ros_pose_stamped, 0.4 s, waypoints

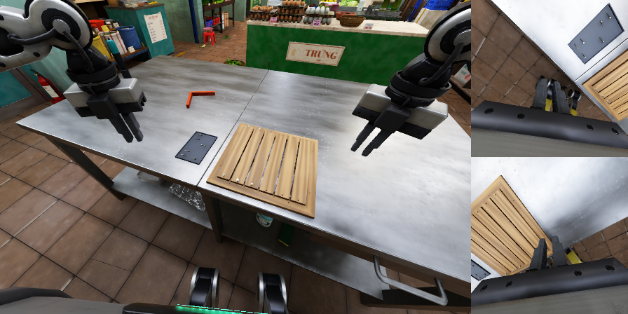R 394 -258 927, 0 2 -100, -60 -80 -2, 12. L 390 270 931, -1 -1 -100, 25 -97 1, 12. Base. Head 4 48. Camera 118 6 1183, 66 5 -75, 8 -100 0
right_pose: {position: {x: 0.3938, y: -0.2580, z: 0.9275}, orientation: {x: -0.949, y: 0.316, z: 0.001, w: 0.009}}
right_gripper: {position: 0.0120}
left_pose: {position: {x: 0.3896, y: 0.2699, z: 0.9314}, orientation: {x: 0.992, y: 0.127, z: -0.003, w: 0.003}}
left_gripper: {position: 0.0121}
base: {forward: 0.0000, left: 0.0000, turn_left: 0.000}
head: {pan: 0.077, tilt: 0.844}

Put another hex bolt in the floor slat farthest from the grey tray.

right_pose: {position: {x: 0.4275, y: -0.1127, z: 0.8897}, orientation: {x: -0.856, y: 0.497, z: 0.032, w: 0.139}}
left_pose: {position: {x: 0.3897, y: 0.2696, z: 0.9313}, orientation: {x: 0.992, y: 0.128, z: -0.002, w: 0.002}}
head: {pan: 0.074, tilt: 0.844}
